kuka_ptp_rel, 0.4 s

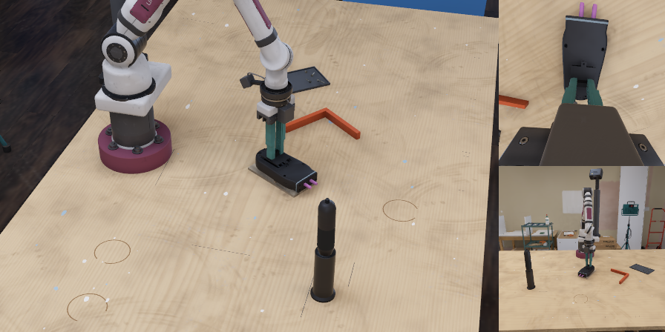R joints -1 30 121 -8 34 23, 337 7 61, 0 0 -100, -51 -86 0, 17. Camera 686 -1460 1160, -21 77 -60, 96 26 -1

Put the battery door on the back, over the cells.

PTP_REL {A1 -0.26, A2 0.28, A3 0.16, A4 0.25, A5 -1.09, A6 0.59}
GRIP(0.0)
